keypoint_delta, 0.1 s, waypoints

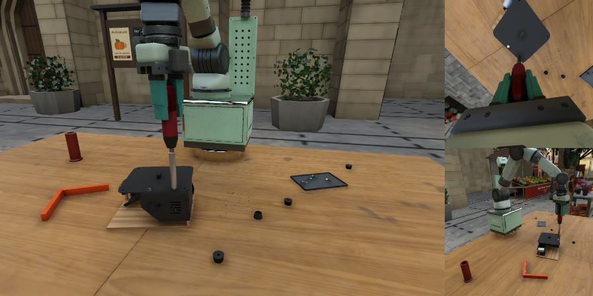R -107 85 474, 1 100 -1, 54 1 84, 30. Camera 353, 0 32 95, 100 0 0

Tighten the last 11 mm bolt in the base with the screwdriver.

R500504500516500527484500476
